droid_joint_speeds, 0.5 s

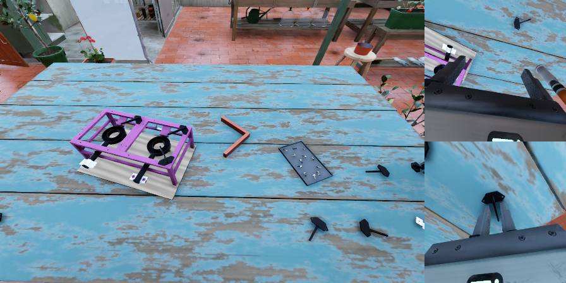R joints 78 64 -114 30 118 -69 84, 394 -664 16, -1 0 -100, 85 -53 -1, 20. L joints 114 94 -98 104 92 -105 11, 330 488 222, 1 0 -100, 0 100 0, 110. Torso joints 362. Base. Head 0 50. Camera 117 0 471, 64 0 -77, 0 -100 0

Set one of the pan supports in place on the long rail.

[-0.03, -0.02, 0.01, -0.03, 0.02, 0.00, -0.02, 1.00, 0.00, 0.00, 0.00, 0.00, 0.00, 0.00, 0.00, 0.00, 0.000, 0.000, 0.000, 0.000, 0.00, 0.00]
